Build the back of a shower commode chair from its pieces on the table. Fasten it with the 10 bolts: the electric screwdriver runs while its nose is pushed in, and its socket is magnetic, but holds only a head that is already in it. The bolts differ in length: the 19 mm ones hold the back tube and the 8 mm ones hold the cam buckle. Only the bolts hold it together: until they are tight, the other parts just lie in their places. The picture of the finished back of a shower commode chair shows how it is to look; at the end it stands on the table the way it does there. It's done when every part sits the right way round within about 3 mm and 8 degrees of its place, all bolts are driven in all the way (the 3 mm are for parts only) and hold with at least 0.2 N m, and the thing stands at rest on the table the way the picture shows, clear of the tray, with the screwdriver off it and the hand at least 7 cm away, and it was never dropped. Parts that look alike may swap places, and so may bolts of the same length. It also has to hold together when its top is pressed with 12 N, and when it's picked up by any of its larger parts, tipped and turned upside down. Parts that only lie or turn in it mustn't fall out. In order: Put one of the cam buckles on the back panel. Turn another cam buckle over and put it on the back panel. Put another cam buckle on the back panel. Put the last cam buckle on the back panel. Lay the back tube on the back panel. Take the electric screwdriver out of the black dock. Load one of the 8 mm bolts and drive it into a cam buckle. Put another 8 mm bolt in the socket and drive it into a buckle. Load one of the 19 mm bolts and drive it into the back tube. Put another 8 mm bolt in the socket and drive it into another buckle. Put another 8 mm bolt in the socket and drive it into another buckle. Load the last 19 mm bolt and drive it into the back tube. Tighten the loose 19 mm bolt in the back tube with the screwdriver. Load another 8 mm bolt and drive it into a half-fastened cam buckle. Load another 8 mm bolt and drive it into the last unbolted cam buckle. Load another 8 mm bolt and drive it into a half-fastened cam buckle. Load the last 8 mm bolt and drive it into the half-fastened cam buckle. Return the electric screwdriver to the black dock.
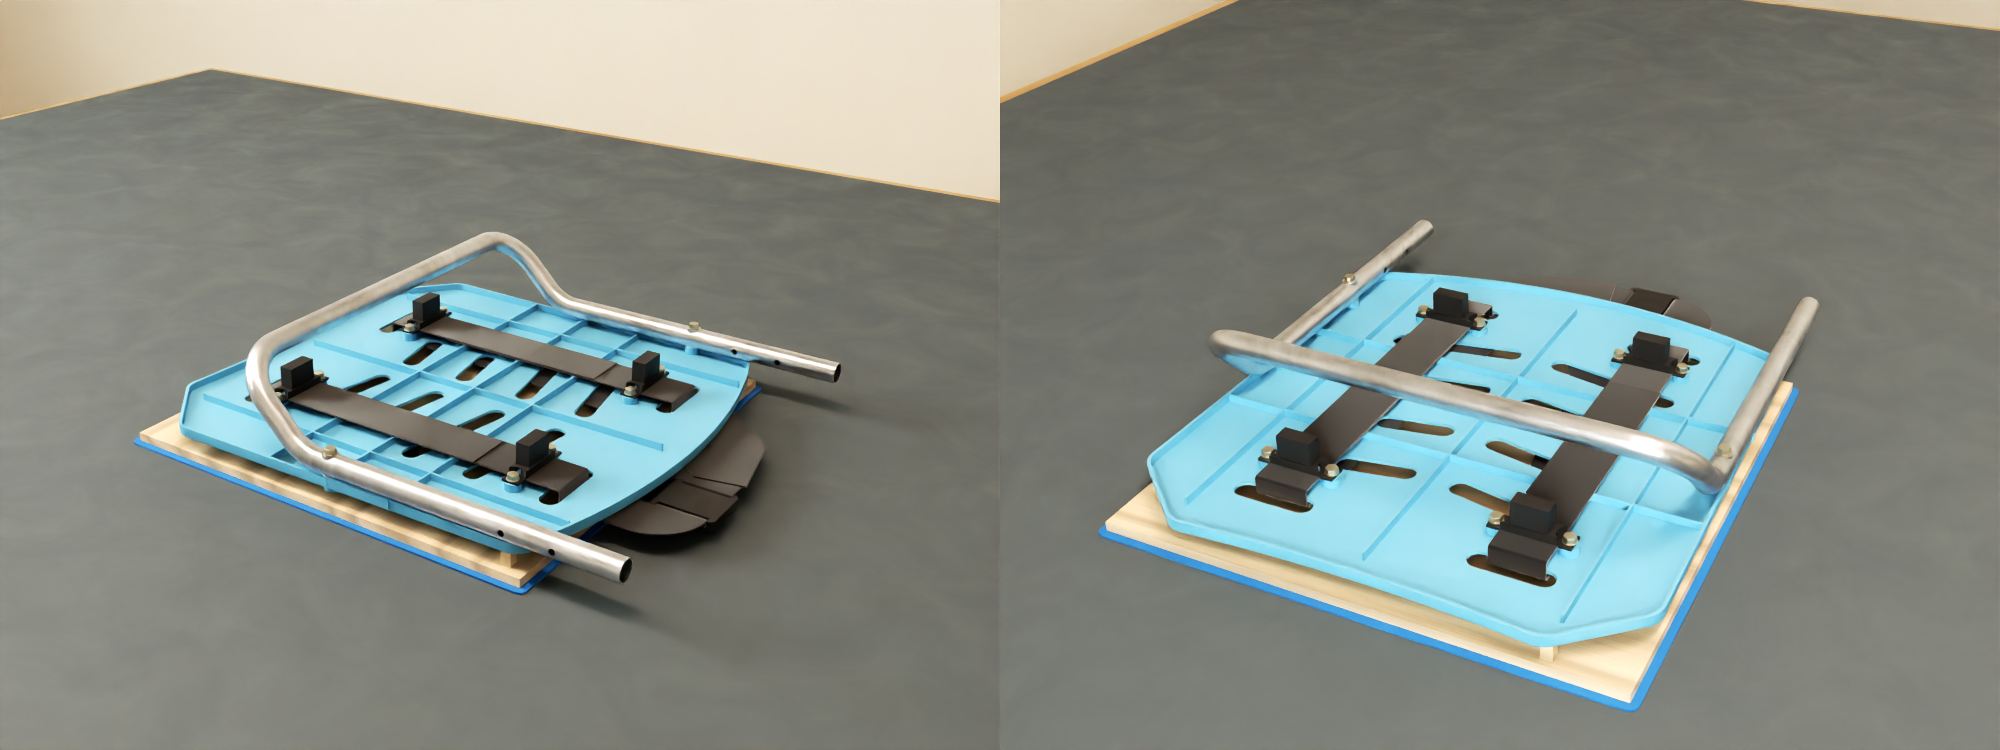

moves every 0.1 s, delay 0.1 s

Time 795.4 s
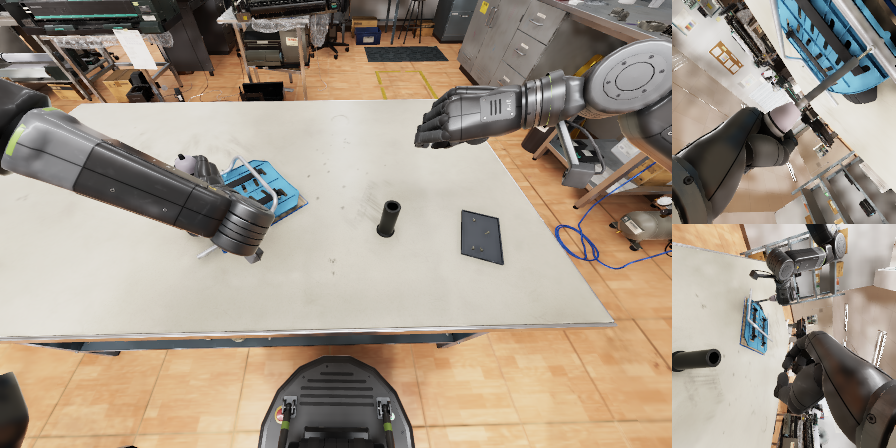C554 R541563341470575559405479478000t518536607i518558608m507544574r490540566l479539559e627550265 L421577328401509511488487402000t536437603i520465571m506466571r491470565l478471564e410514293

L498498497
L499498497501500499500i501490484
L501498498l499488482
L502499499m500489486
L502499500500500499500
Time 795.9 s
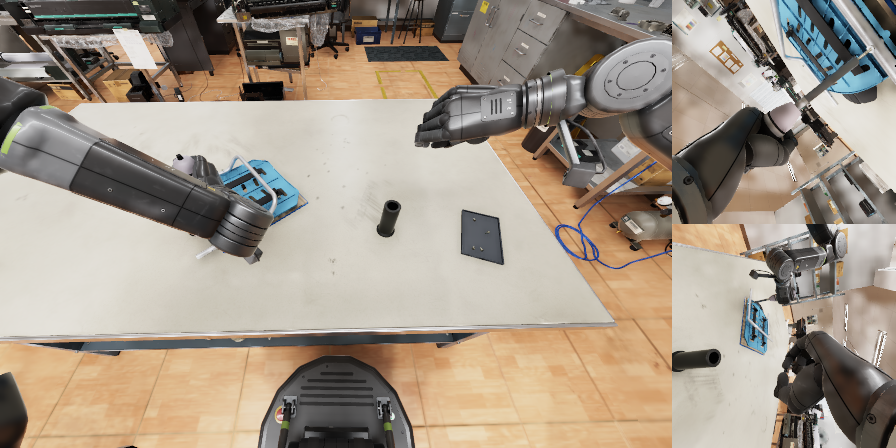C554 R541563341470575559405479478000t518536607i518558608m507544574r490540566l479539559e627550265 L421576327401509511488488401000t536437603i519465571m505466571r491470565l479471564e411513292

L500499501
hold
L497498499
Li502490484
L498499498
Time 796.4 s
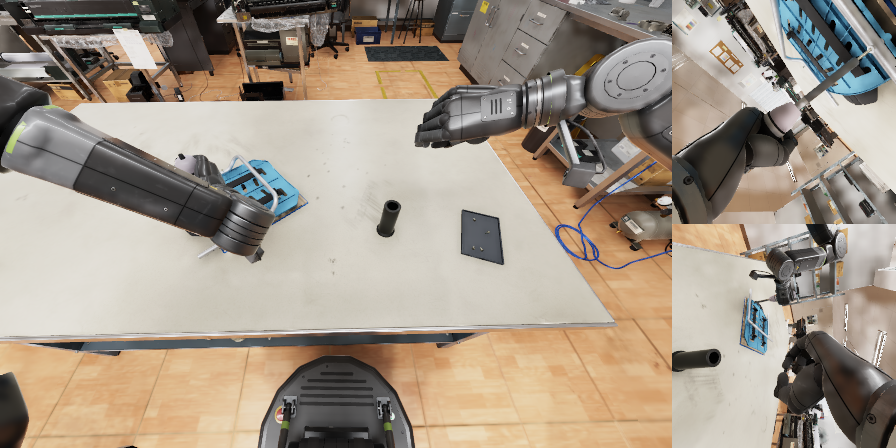C554 R541563341470575559405479478000t518536607i518558608m507544574r490540566l479539559e627550265 L421576327401509511488488401000t536437603i519465571m505466571r491470565l479471564e410513292

L500499498r498486490
hold
hold
L500499499
hold
hold
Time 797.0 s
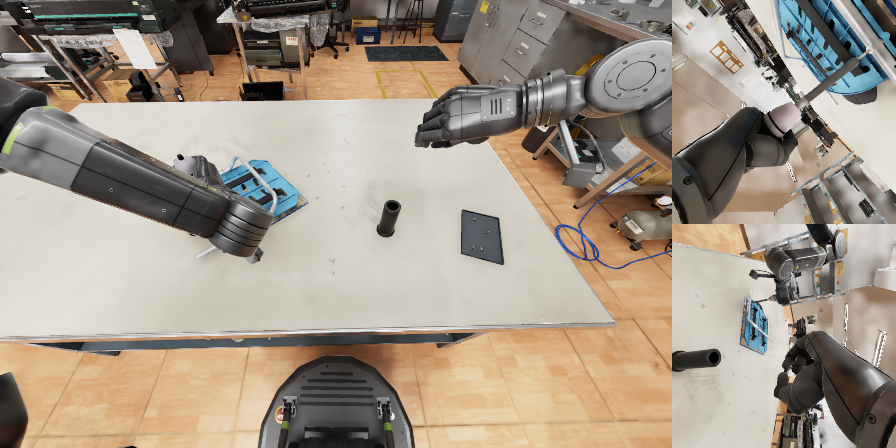C554 R541563341470575559405479478000t518536607i518558608m507544574r490540566l479539559e627550265 L421577327401509511488488401000t536437603i520465571m505466571r491470566l479471564e410513292

hold
Lr498487489
Ll499488483
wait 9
L499499499
L499500499
Lr499486489
hold
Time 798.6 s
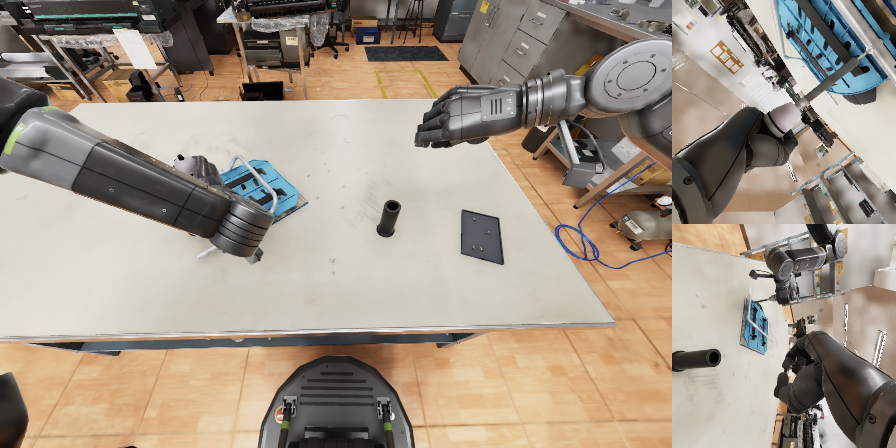C554 R541563341470575559405479478000t518536607i518558608m507544574r490540566l479539559e627550265 L421577327401509511488488401000t536437603i520465571m505466571r491470565l479471565e410513292

L500499499
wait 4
Lm501489486
hold
hold
Lm500489486
hold
hold
hold
L499500498
L498502498
L498504498
L498504498m499489486
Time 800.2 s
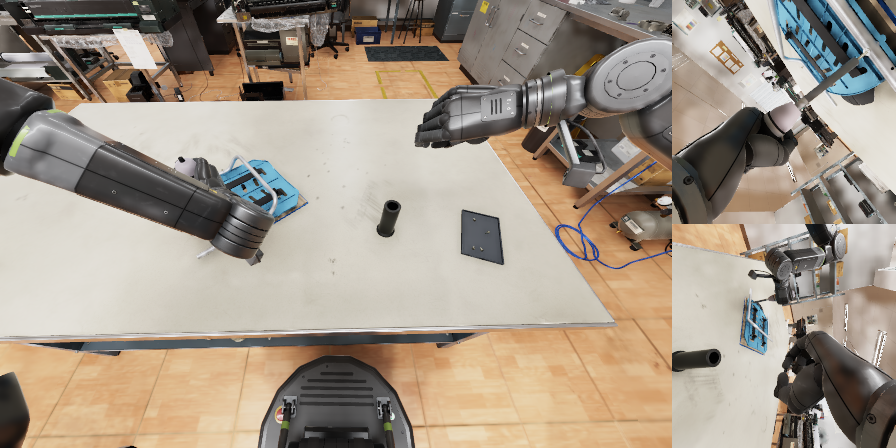C554 R541563341470575559405479478000t518536607i518558608m507544574r490540566l479539559e627550265 L421578327401509511488488401000t536437603i520465571m506466571r491470565l479471565e411514293

L499503498e504500502
hold
L500500499
hold
Lm500489486r498487489
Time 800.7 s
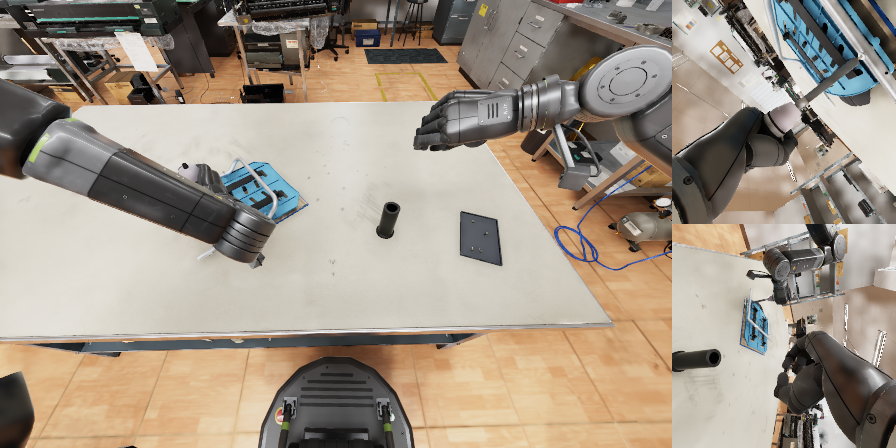C554 R541564342470575559405479478000t518536607i518558608m507544574r490540566l479539559e627551266 L421580328401509511488488401000t536437603i520465571m505466571r491470566l479471565e411515295

hold
R499498499
hold
hold
hold
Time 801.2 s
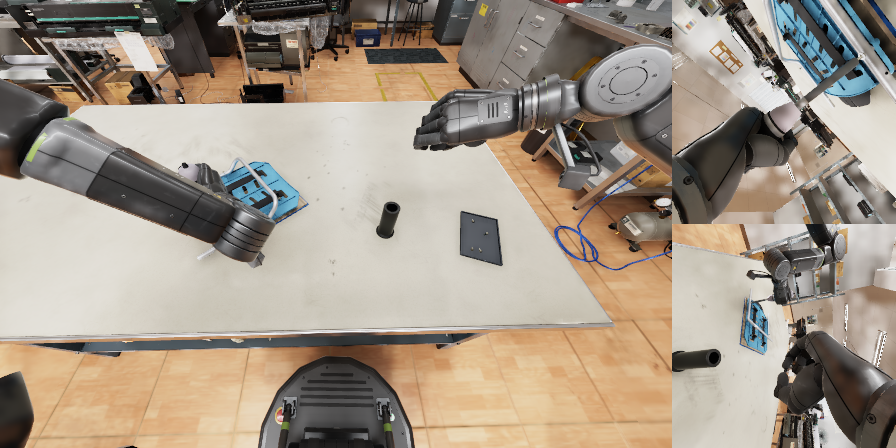C554 R541564342470575559405479478000t518536607i518558608m507544574r490540566l479539559e627551266 L421580328401510511488488401000t536437603i520465571m505466571r491470565l479471565e411515294

hold
hold
hold
hold
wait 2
L499499499
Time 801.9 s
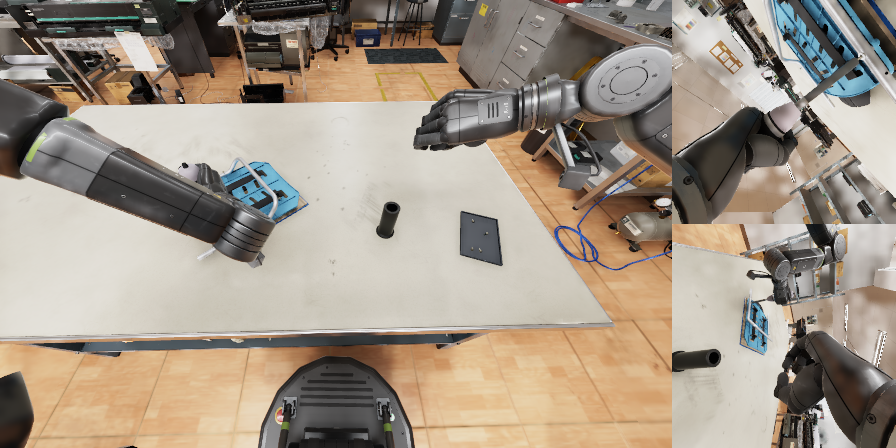C554 R541564342470575559405479478000t518536607i518558608m507544574r490540566l479539559e627551266 L421580328401510511488488401000t536437603i520465571m505466571r491470565l479471565e411515294

L500498499
L501498499
L503498499
L503498500
L501498501l498488483
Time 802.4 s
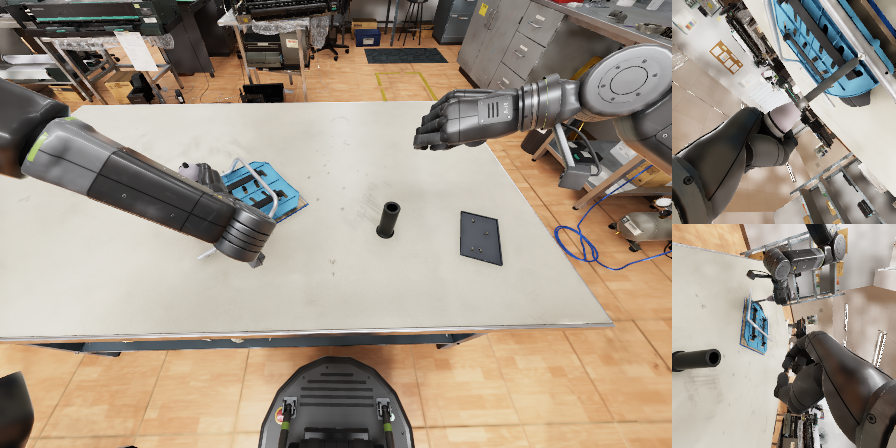C554 R541564342470575559405479478000t518536607i518558608m507544574r490540566l479539559e627551265 L421580327401510511488488401000t536437603i520465571m505466571r491470565l479471565e412515294

L498499502
L497499501
L496499499l499488483
L497499497
L499499497m501489486
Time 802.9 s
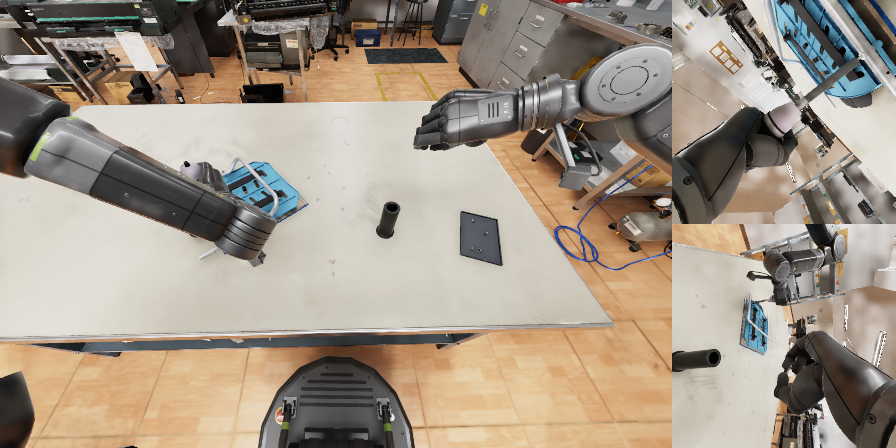C554 R541564342470575559405479478000t518536607i518558608m507544574r490540566l479539559e627551265 L421580328401510511488488401000t536437603i520465571m505466571r491470565l478471565e411515294

L501499497
L502499498
L502499499m500489486e505498501
L501499501i502490483
L499499501l500488483
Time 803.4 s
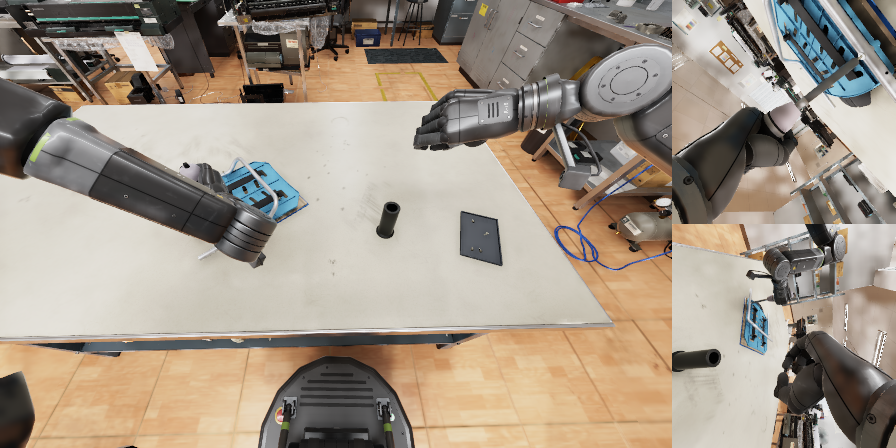C554 R541564342470575559405479478000t518536607i518558608m507544574r490540566l479539559e627551265 L421581328401509511488488401000t536437603i520465571m506466571r491470565l478471565e413515295

Lr499486489
L497499499
L497499498
hold
L500499498
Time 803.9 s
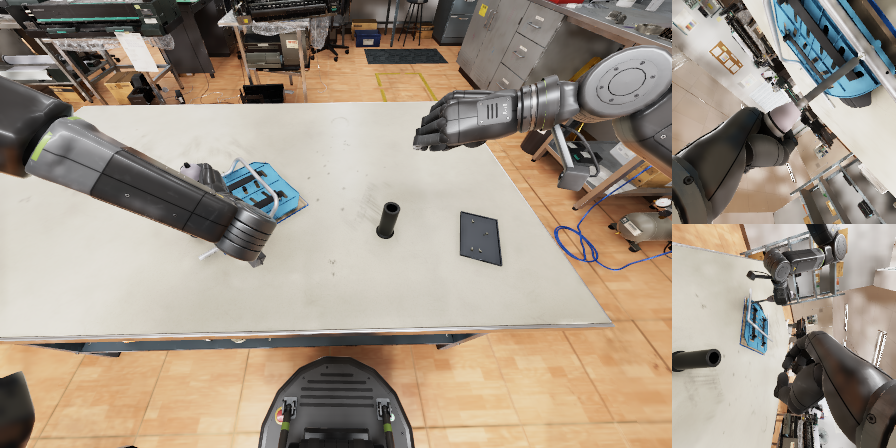C554 R541564342470575559405479478000t518536607i518558608m507544574r490540566l479539559e627551265 L421581328401510511488488401000t536437603i520465571m506466571r491470565l479471565e412515294

hold
hold
hold
L499499500m499489486
hold
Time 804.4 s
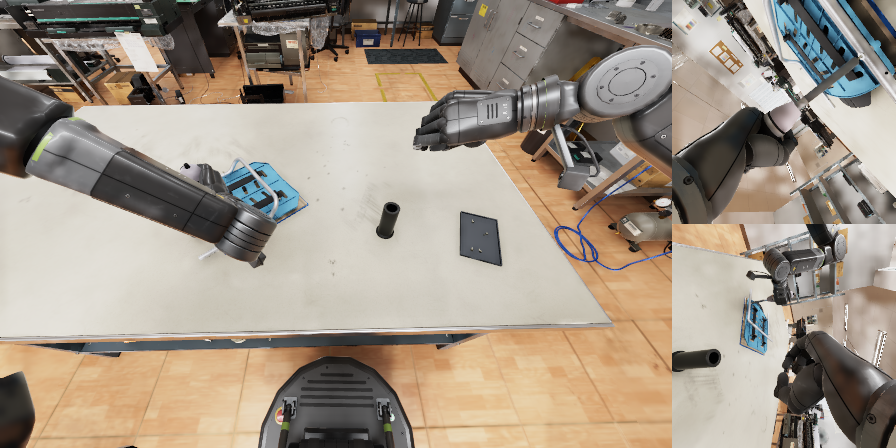C554 R541564342470575559405479478000t518536607i518558608m507544574r490540566l479539559e627551266 L421581328401510511488488401000t536437603i520465571m506466571r491470565l479471565e412515295

hold
hold
Li501490484
Lm500489486l499488483
hold
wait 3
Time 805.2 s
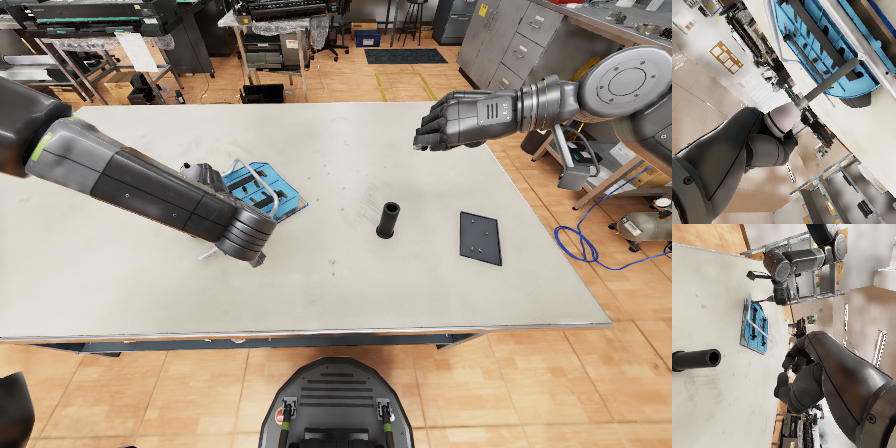C554 R541564342470575559405479478000t518536607i518558608m507544574r490540566l479539559e627551266 L421581328401510511488488401000t536437603i519465571m505466571r491470565l479471565e412515295

hold
Lr498486489
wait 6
Li502490484
L500500499
L500501499
L500502499
L499503499
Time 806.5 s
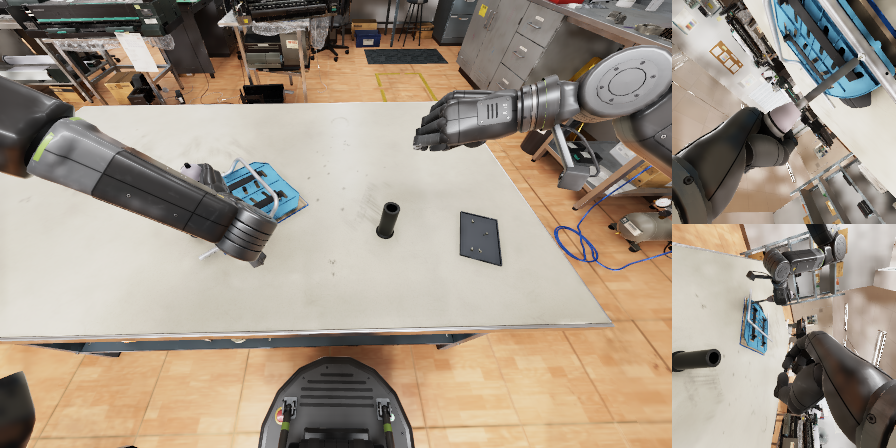C554 R541564342470575559405479478000t518536607i518558608m507544574r490540566l479539559e627551266 L421581328401510511488488401000t536437603i520465571m505466571r491470565l479471565e412515295

L499504499
L499504499
L499504499l498488482
hold
Lm501489486
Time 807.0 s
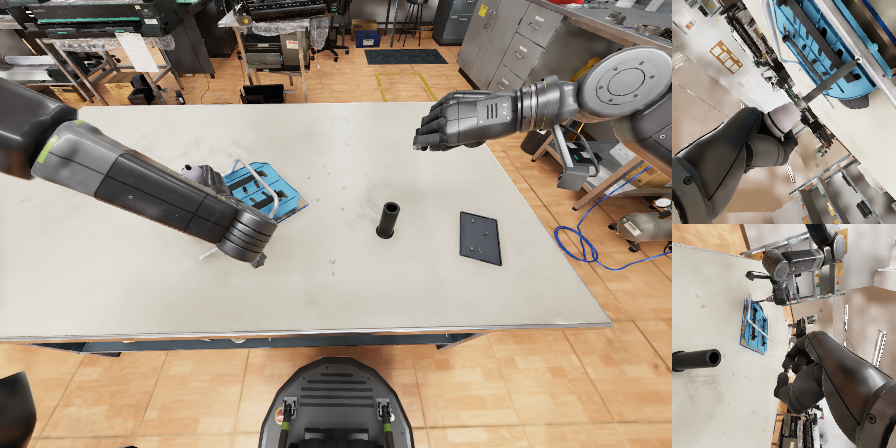C554 R541564342470575559405479478000t518536607i518558608m507544574r490540566l479539559e626551266 L421582328401510511488488401000t536437603i520465571m505466571r491470565l478471564e412516295

hold
L500502499
Lm500489486l499488482
hold
hold
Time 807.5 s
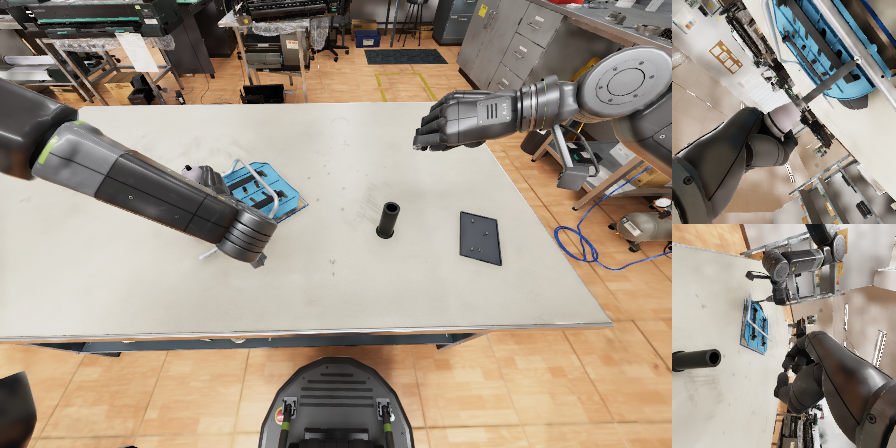C554 R541564342470575559405479478000t518536607i518558608m507544574r490540566l479539559e626551266 L421582328401510511488488401000t536437603i520465571m506466571r491470565l478471564e412516295

L500502499l500488483
hold
hold
L500503499
hold
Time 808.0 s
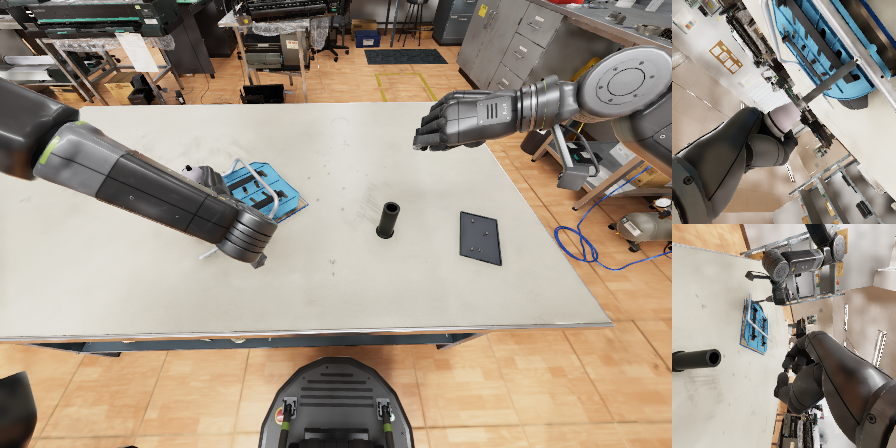C554 R541564342470575559405479478000t518536607i518558608m507544574r490540566l479539559e626551266 L421582328401510511488488401000t536437603i520465571m506466571r491470565l479471564e412516296

hold
hold
hold
hold
L500502500
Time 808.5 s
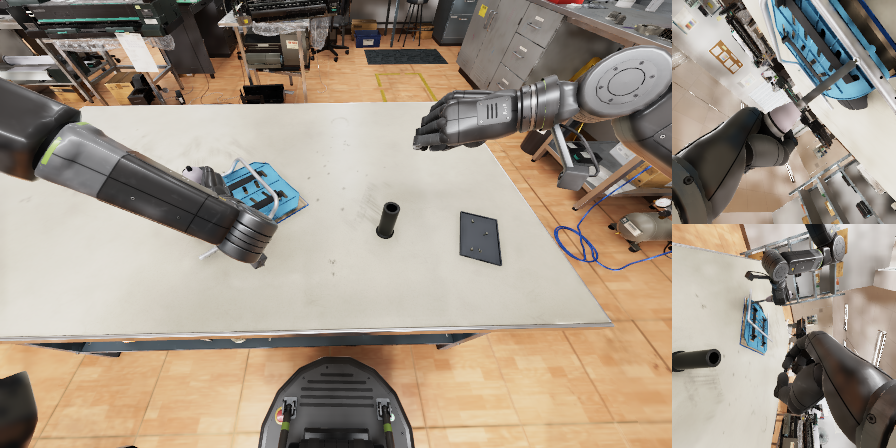C554 R541564342470575559405479478000t518536607i518558608m507544574r490540566l479539559e627551266 L421583328401510511488488401000t536437603i520465571m506466571r491470565l479471564e412517296

hold
hold
L500503499
hold
hold
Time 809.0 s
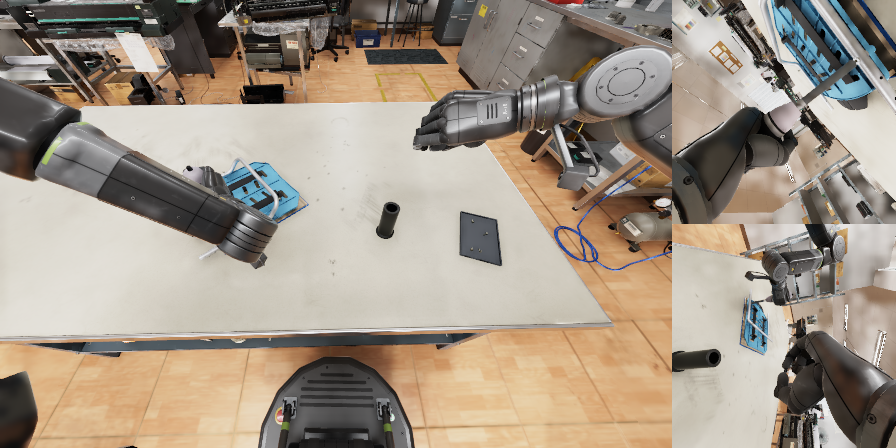C554 R541564342470575559405479478000t518536607i518558608m507544574r490540566l479539559e627551266 L421583328401510511488488401000t536437603i520465571m506466571r491470565l479471564e412517296

hold
hold
hold
Li502490483
hold
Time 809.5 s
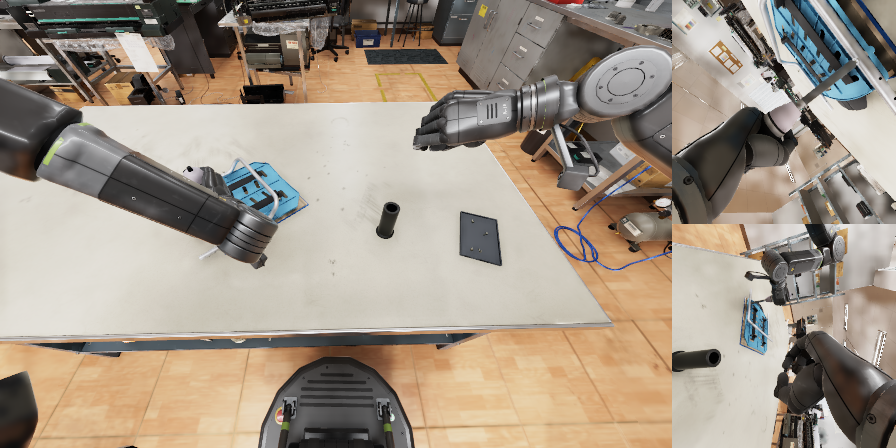C554 R541564342470575559405479478000t518536607i518558608m507544574r490540566l479539559e626551266 L421583328401510511488488401000t536437603i520465571m506466571r491470565l479471564e412517296

Lm499489486
hold
L500503499
R502499500500501501500
R511498502497507501500 Lm500489486
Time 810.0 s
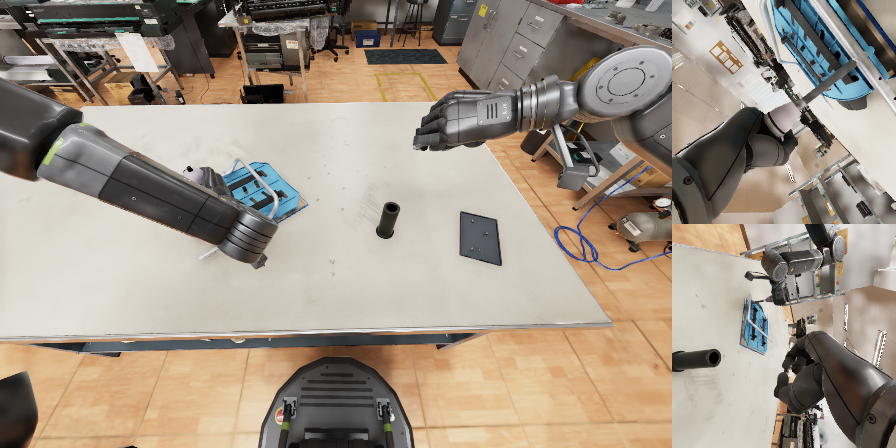C554 R541564342470575559405479478000t518536607i518558608m507544574r490540566l479539559e627551266 L421583328401510511488488401000t536437603i520465571m505466571r491470565l479471565e412517296

R523497505493514502500
R537495506488522502500
R546496507485527503500
R550497506484530503500 L499502499
R550498504484531503500
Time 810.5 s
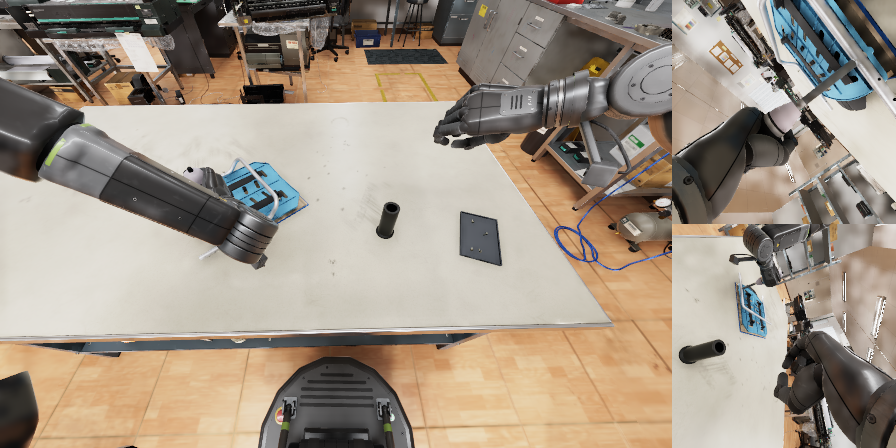C554 R554563344482582555403475505000t518536607i518558608m507544574r490540566l479539559e630549259 L421583328401510511488488401000t536437603i520465571m505466571r491470565l479471565e412517296

R550501501484531503500 L499503499
R548506498484531503500 Lm501489486
R545516496485529503500
R542525495486527502500 Lr499486489
R534537494488523502500
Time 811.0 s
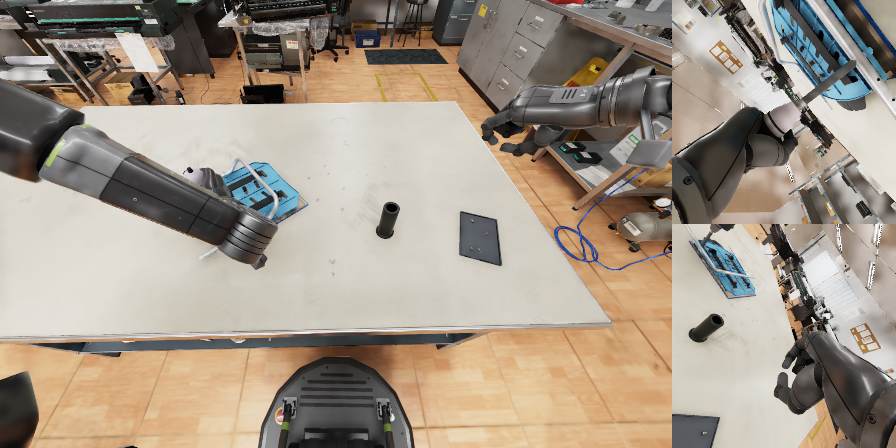C554 R578566344500593536420478556000t518536607i518558608m507544574r490540566l479539559e633548249 L421583328401510511488488401000t536437603i520465571m506466571r491470565l479471565e412517296

R528545493489520502500
R524551493491516501500 L499503499i502490484m500489486
R522553493492515501500
R520554493493514501500
R520554492493514501500
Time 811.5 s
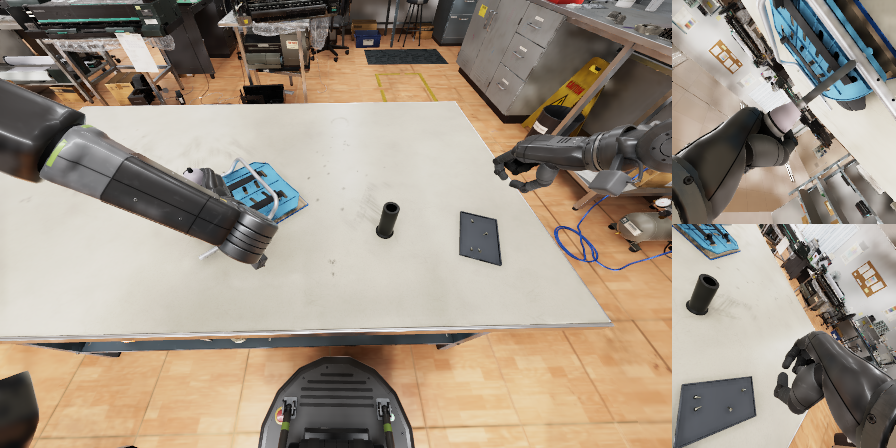C554 R592588340505598518443488581000t518536607i518558608m507544574r490540566l479539559e635551242 L421583328401510511488488401000t536437603i520465571m506466571r491470565l479471565e412518296

R520555493493514501500
R520554493493514501500
R517547494494512501500 L500501500
R512539495496509501500 L500499500
R507527497497505500500e500500503 L500498500
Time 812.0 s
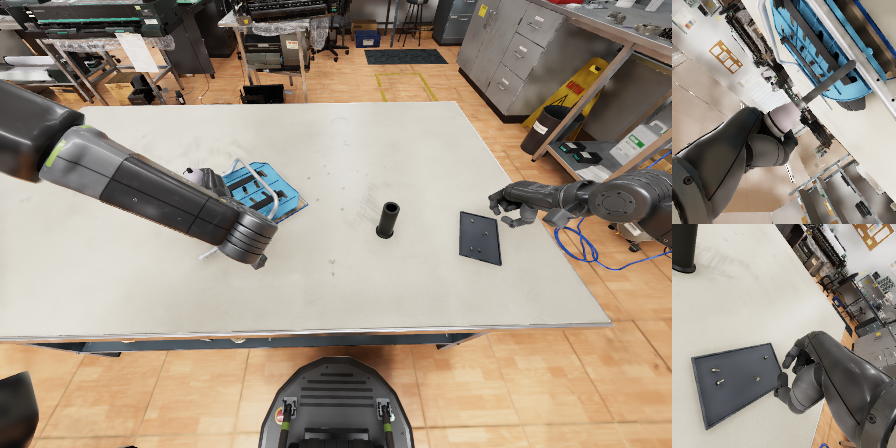C554 R602614336506600505463497593000t518536607i518558608m507544574r490540566l479539559e635554239 L421583328401510511488488401000t536437603i520465571m506466571r491470565l479471565e412518296

R502516498 L499498499m499489486
R500505499
L499499499
hold
hold
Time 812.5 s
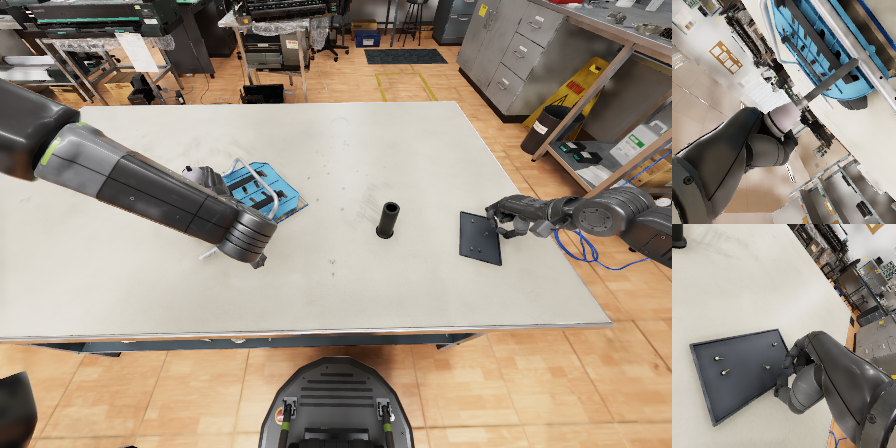C554 R604622335506600502467500595000t518536607i518558608m507544574r490540566l479539559e635554240 L421583328401510511488488401000t536437603i520465571m505466571r491470565l479471565e412517296

hold
Lm500489486
Lr498486489
Li501490484
hold
hold
hold
hold
Li502490484
hold
hold
hold
hold
hold
Lm501489486
hold
hold
hold
Lm500489486
hold
hold
hold
hold
hold
hold
hold
Lm499489486
hold
hold
hold
hold
hold
Lm500489486
hold
hold
hold
hold
Ll499488483
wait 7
Lm501489486
hold
hold
hold
hold
Lm500489486
hold
hold
hold
hold
hold
hold
Lm499489486
hold
hold
hold
hold
hold
Lm500489486
hold
hold
hold
hold
hold
Ll499488482
hold
hold
hold
Lm501489486
hold
hold
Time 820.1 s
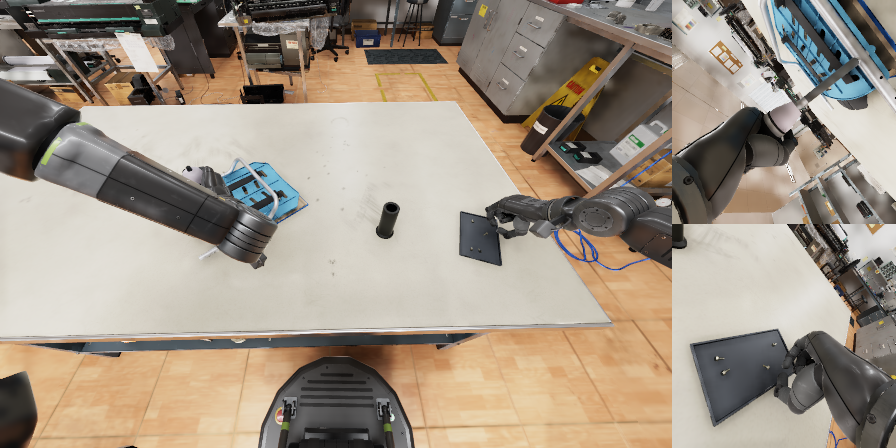C554 R604622335506600502467500594000t518536607i518558608m507544574r490540566l479539559e635554240 L421583328401510511488488401000t536437603i520465571m506466571r491470565l479471564e412517296

hold
hold
Lm500489486
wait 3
L499499499
L499494499500501500500
L499487500
L498477505500502500500m499489486
L495472512500503500500
L490476527500504500500e491482484
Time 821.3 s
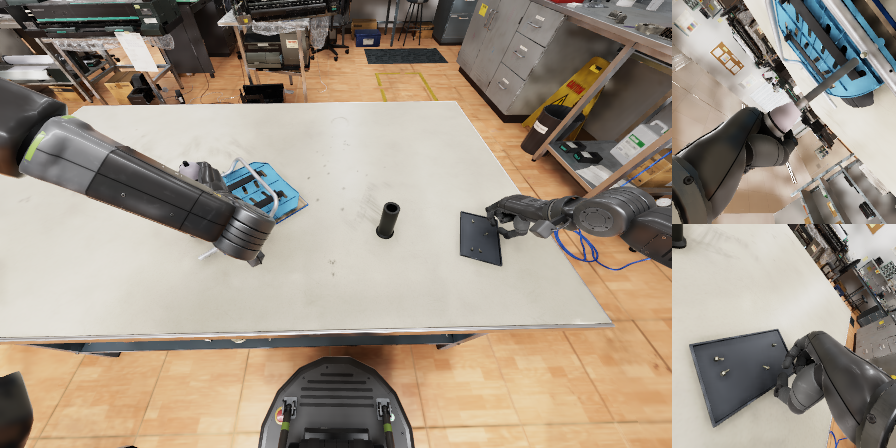C554 R604622335506600502467500594000t518536607i518558608m507544574r490540566l479539559e635554240 L421579329401510512487488402000t536437603i520465571m506466571r491470565l479471564e411514293

L485483541500505499500
L483487550500505499500e480506492
L482487552500505499500e470521494
L481487550500506499500e466530494
L480488549500509499500m500489486e466533493
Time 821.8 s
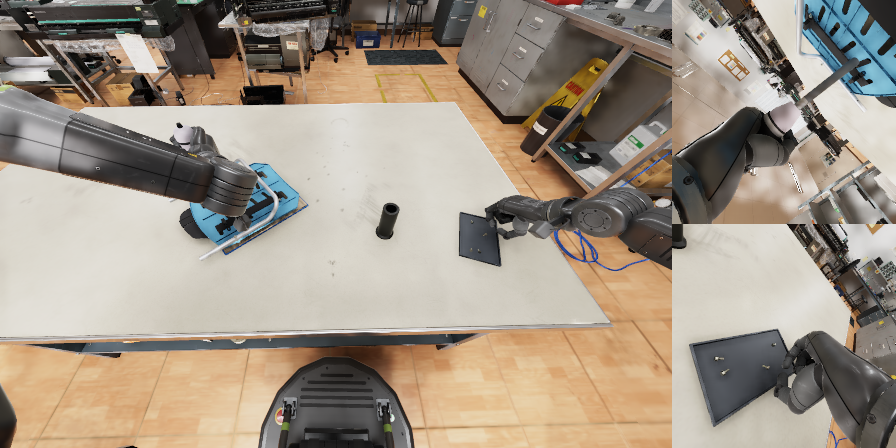C554 R604622336506600502467500594000t518536607i518558608m507544574r490540566l479539559e635554240 L414570350402509519480487403000t536437603i520465571m505466571r491470565l479471564e400516288

L480490549501513499500e465534490
L479493548501516499500e467535488
Re500501501 L478501549501516500500e472537491
L478506550500515500500e480536495
Re500495501 L479509549501513500500
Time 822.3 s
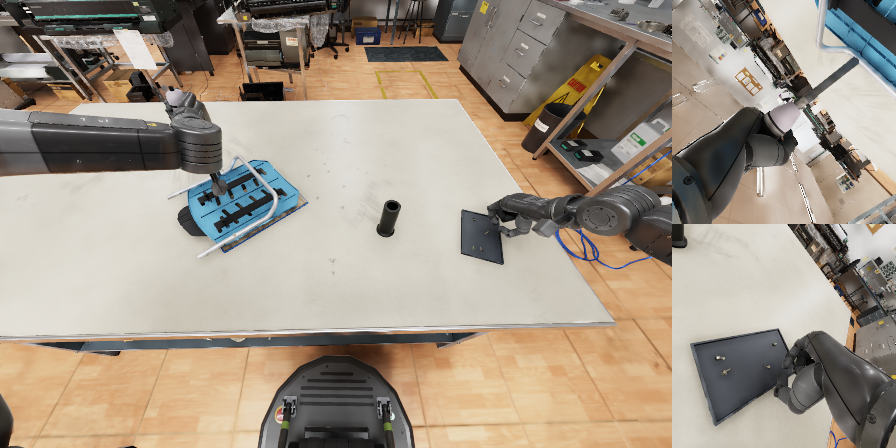C554 R604621334506600502467500594000t518536607i518558608m507544574r490540566l479539559e636554239 L406567371407510536463487408000t536437603i520465571m505466570r491470565l479471564e389527284

L480517545500512499500e497524504
L485517538501510499500
L489521526500507499500
L495520514l500488483
L498515505
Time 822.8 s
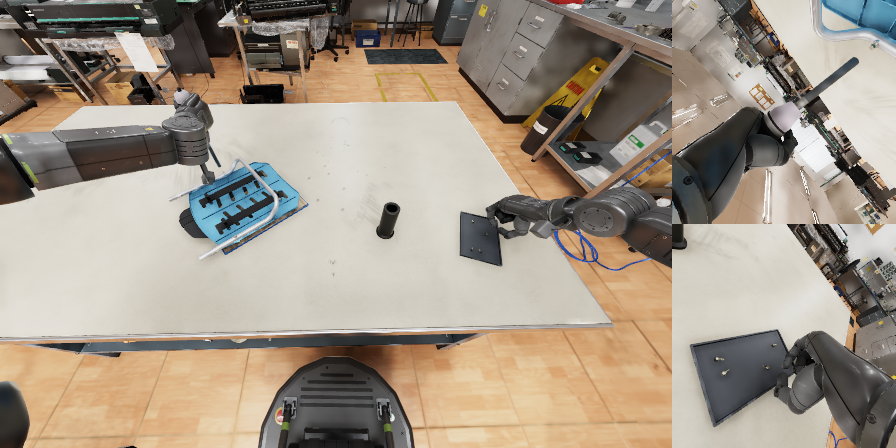C554 R604622335506600502467500594000t518536607i518558608m507544574r490540566l479539559e636553240 L398576393414509550449487415000t536437603i520465571m505466570r491470565l479471564e389540287

hold
L500502498500501499500m501489486
hold
Ll499488483
hold
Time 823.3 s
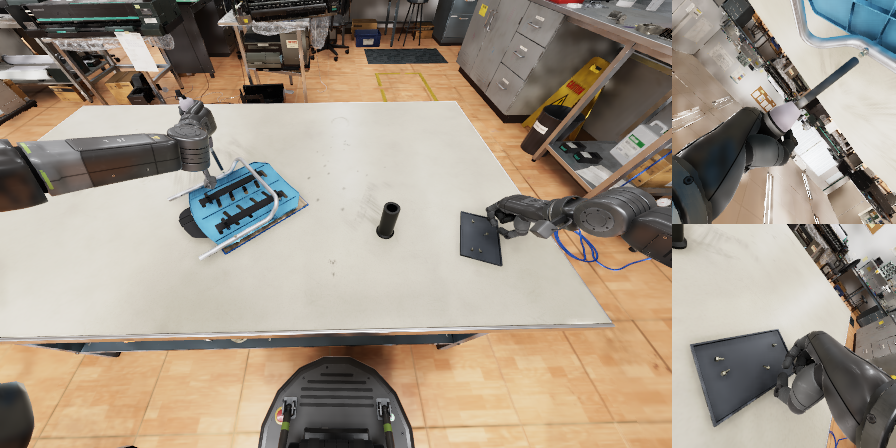C554 R604622335506600502467500594000t518536607i518558608m507544574r490540566l479539559e636553240 L398579394415509552447488416000t536437603i520465571m506466570r491470566l479471564e388541287

hold
hold
Lm500489486
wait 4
L500499499
L500500499m499489486
L500501499
L500501498i501490485
L500502498
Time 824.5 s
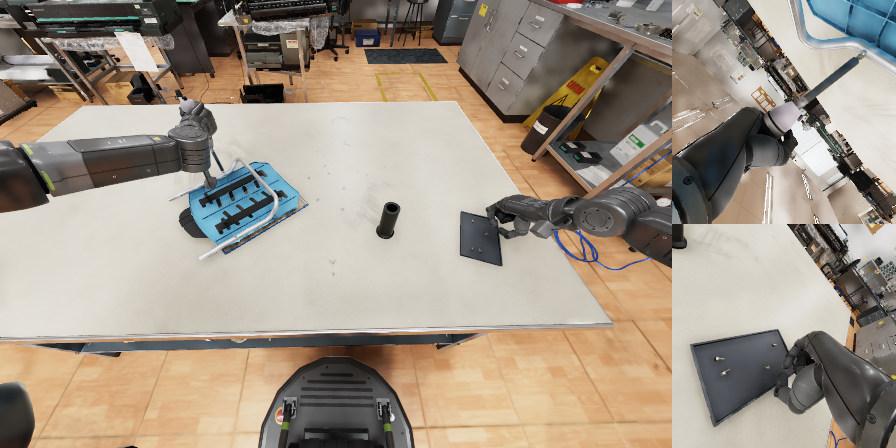C554 R604622335506600502467500594000t518536607i518558608m507544574r490540566l479539559e636553240 L398580393415509552447488416000t536437603i520465571m505466570r491470566l479471564e388542288

L500502498l498488483
L500502499
L500502499
L500502499
L500503499m500489486l499488483
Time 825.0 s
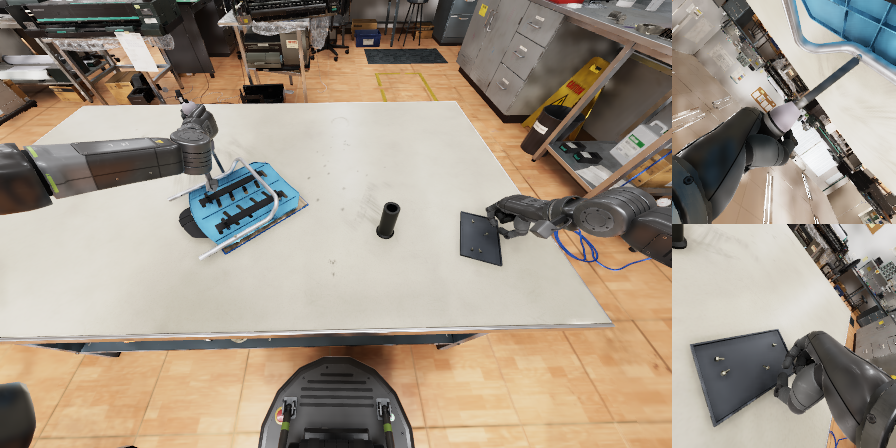C554 R604622335506600502467500594000t518536607i518558608m507544574r490540566l479539559e636553240 L398582393415509552447488416000t536437603i519464571m505466570r491470566l478471564e388542288

L500504499
hold
Lm501489486
hold
Ll500488483
